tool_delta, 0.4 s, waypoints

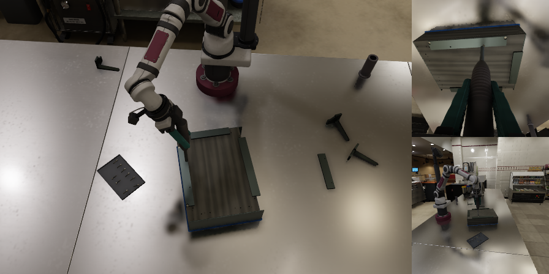R -60 886 563, 41 91 -2, 1 2 100, 32. Camera 1108, 0 84 54, 100 0 0

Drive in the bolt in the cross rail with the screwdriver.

R501502504498500501468
